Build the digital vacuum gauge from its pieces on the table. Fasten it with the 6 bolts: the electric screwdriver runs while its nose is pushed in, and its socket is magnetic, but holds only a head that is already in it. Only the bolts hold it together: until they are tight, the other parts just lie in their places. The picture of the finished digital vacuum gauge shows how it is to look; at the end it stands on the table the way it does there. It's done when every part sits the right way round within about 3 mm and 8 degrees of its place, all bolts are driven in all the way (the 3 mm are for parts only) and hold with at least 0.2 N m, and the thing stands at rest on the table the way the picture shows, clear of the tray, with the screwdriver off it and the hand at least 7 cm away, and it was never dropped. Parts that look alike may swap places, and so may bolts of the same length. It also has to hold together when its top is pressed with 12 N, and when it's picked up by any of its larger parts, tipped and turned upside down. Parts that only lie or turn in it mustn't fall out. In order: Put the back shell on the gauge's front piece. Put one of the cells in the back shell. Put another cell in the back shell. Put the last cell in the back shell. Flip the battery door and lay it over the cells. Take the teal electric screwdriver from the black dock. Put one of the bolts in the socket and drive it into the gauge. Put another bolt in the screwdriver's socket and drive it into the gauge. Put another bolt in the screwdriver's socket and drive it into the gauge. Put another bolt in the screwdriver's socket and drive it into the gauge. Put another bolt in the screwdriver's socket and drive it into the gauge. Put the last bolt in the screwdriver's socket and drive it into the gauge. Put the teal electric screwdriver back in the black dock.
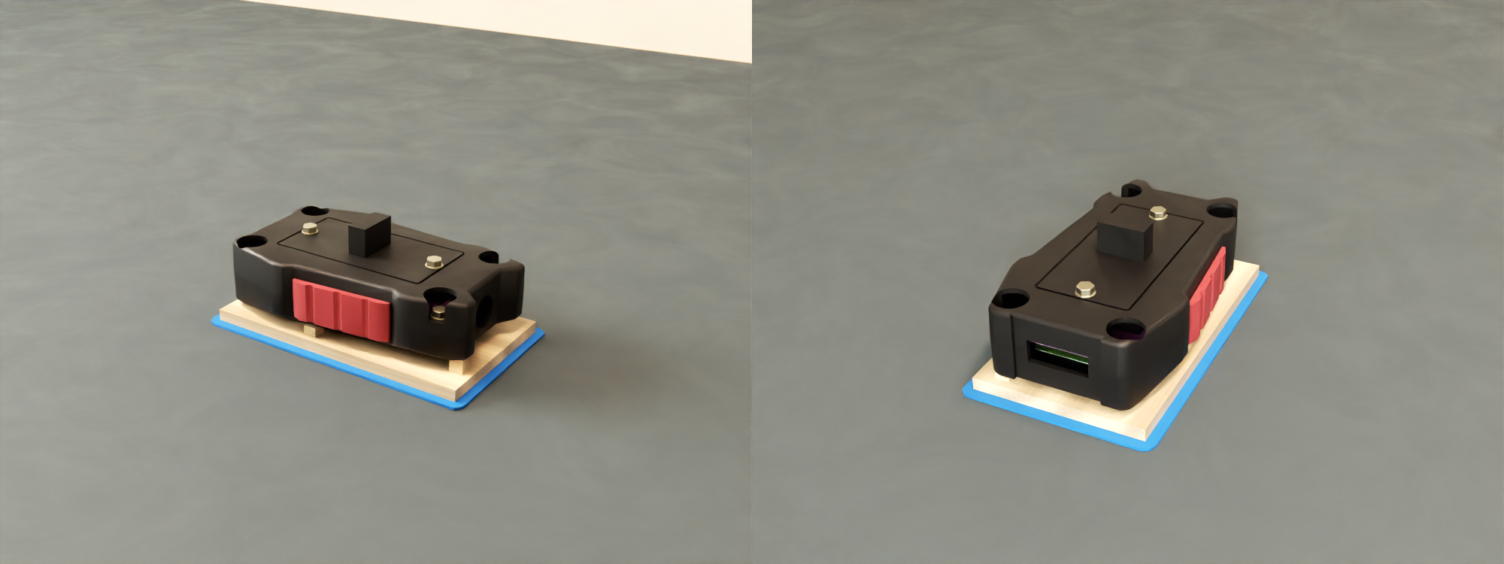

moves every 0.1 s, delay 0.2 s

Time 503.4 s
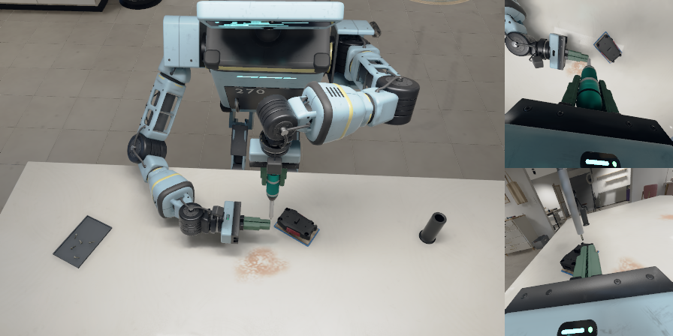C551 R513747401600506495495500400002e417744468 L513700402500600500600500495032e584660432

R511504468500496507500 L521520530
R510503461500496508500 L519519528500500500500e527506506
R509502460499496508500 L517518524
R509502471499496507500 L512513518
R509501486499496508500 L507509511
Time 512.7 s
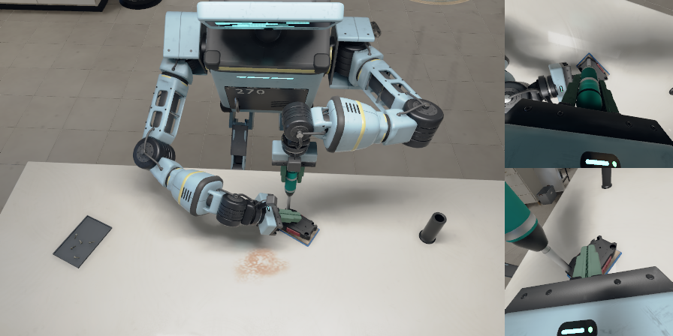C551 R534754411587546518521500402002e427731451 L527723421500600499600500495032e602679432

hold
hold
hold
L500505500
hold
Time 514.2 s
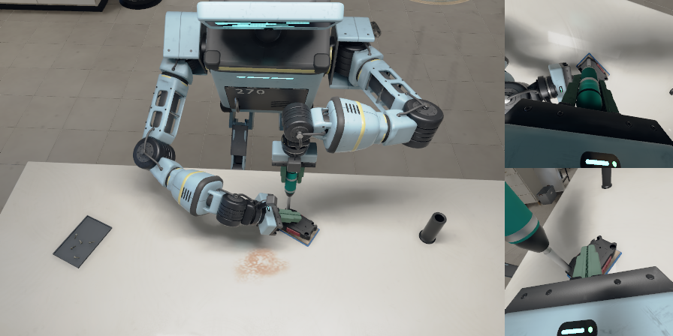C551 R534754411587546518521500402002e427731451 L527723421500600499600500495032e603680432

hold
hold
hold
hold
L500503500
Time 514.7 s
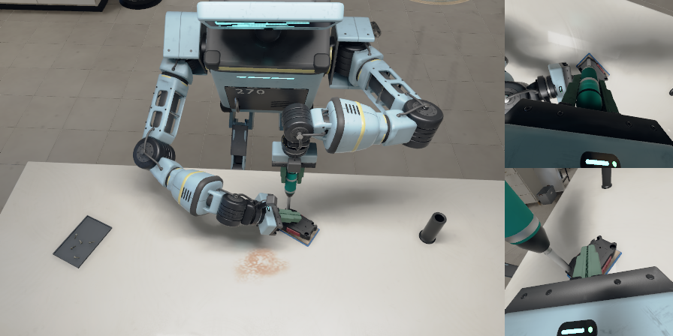C551 R534754411587546518521500402002e427731451 L527723421500600500600500496032e602680432

L500500500
L500497499
L500494499
L500491500
L500488500
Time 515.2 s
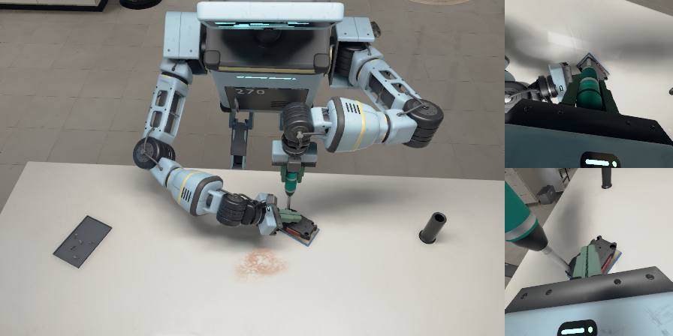C551 R534754411587546518521500402002e427731451 L527722421500600500600500495032e602679432

L499489500
hold
L500497499
hold
hold
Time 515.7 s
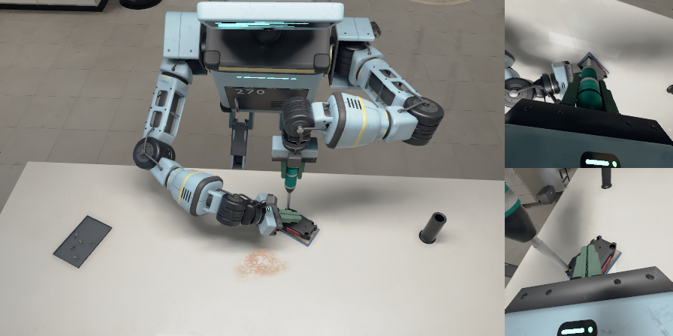C551 R534754411587546518521500402002e427731451 L527718421500600500600500495032e602677432

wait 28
L500499500
R498505500 L500496500
R496501500 L499492499
R490496498 L498485497
R483489497501500501507 L497477495
R474485495503502503500 L493470489e491474501
R465486495506504505509e474486502 L489468483e486469502
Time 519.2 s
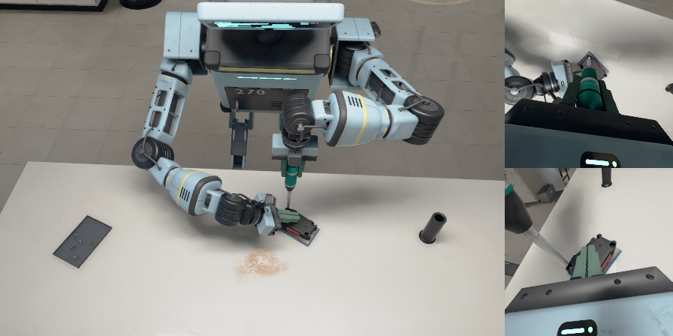C551 R532754411586547518521500402002e426730451 L527715421500600500600500495032e601676432

R457491494510507508500 L484473475499500500500
R450501496515510512500 L481483471
R448497493516513514500 L479486468
R447503495518514515500 L480495470
R447504495517515515500 L485498477
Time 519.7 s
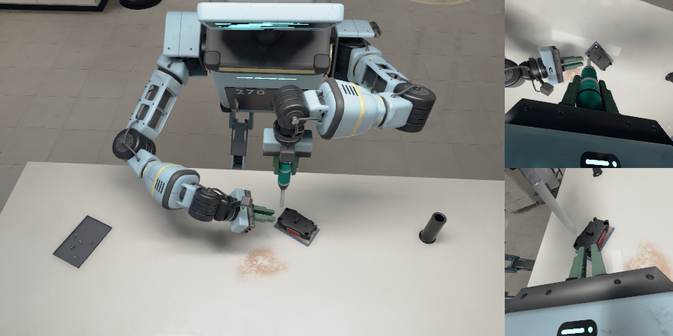C551 R512748408582554517509516402011e412723452 L520701410500600500600500495032e592665431

R446505495516516515500 L491499485
R447505495516517515500 L496499493
R448504494516518514500 L499500498
R449505494515518514500
R448506494514519514500
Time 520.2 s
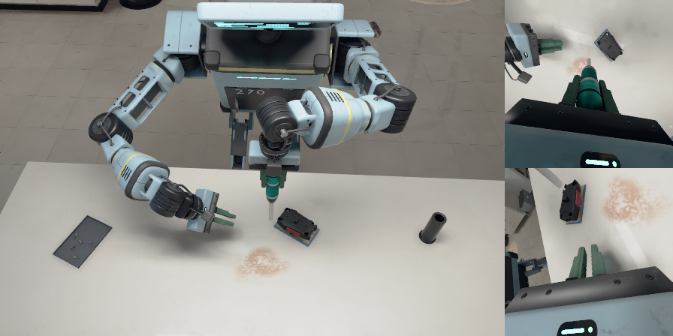C551 R486750406571569514477542412011e397713458 L513700400500600499600500495032e581664430

R448504494513520514500e483482510
R448503494512520514500
R447502495511520514500
R446502495510521514500
R447502495509522513500
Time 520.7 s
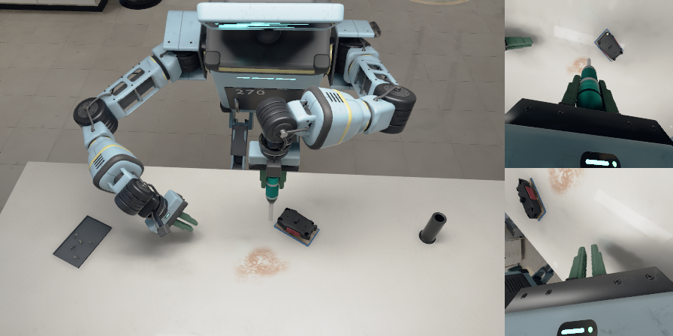C551 R455752403555583511434551444011e388704464 L513700400500600499600500495032e581665430

R447503495509523513500
R447504496508523513500
R447503495507523513500
R447504495506523513500
R446505495505524512500e495491505
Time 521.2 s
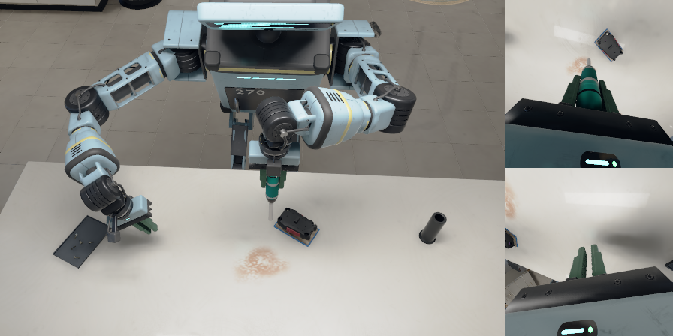C551 R426754401538592507409538486011e382699470 L513700400500600499600500495032e581665430

R446503495504524512500
R447502495503524512500
R448503496502525512500
R448504496501525512500
R452503496500523511500
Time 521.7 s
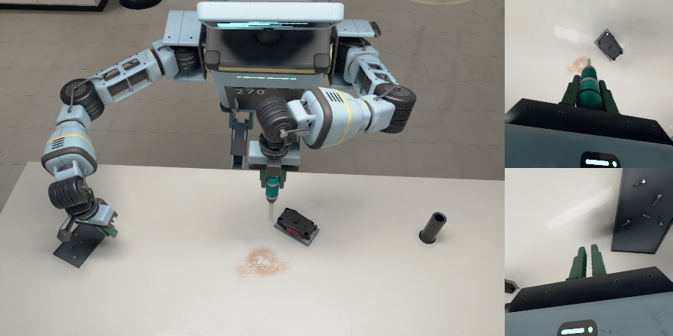C551 R398755398519598503407517531011e379695473 L513700400500600499600500495032e581664430

R458501496500520509500
R469500497499514507500
R480499498499509504500
R490499499500505502500
hold
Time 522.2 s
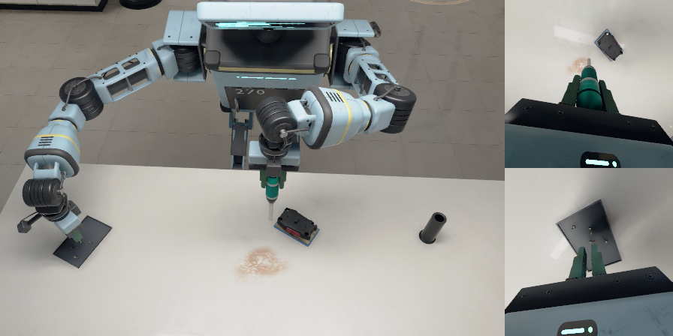C551 R374757397502600500424501565011e379694473 L513700400500600499600500495032e581664430

hold
hold
R500500500
hold
hold
hold
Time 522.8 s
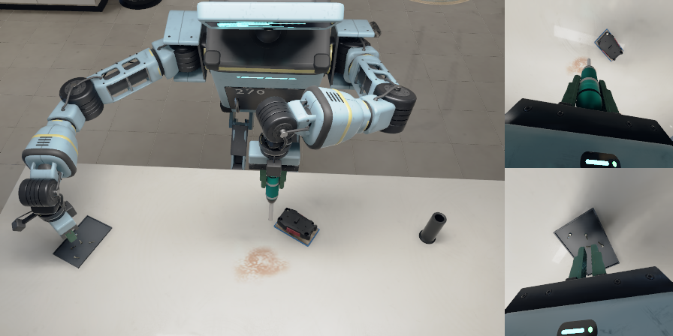C551 R372756396500600500427500569011e379694472 L513700400500600499600500495032e581664430

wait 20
R500501500
R500503499
R500507499499499500500
R500512499
R500516499
R501518499
R500516500
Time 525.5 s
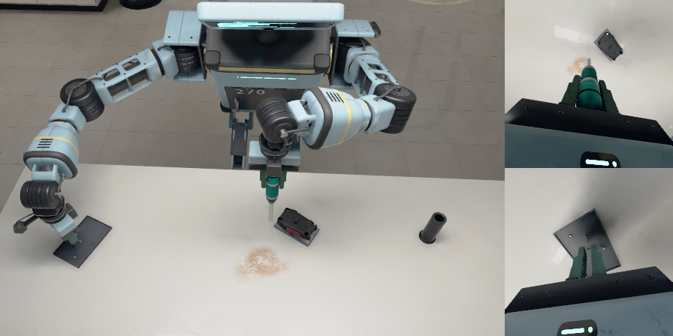C551 R372758396500600500427501568011e380696472 L513700400500600499600500495032e581664430

R500512500500499501500
R500509500
R500505500500500500500
hold
hold
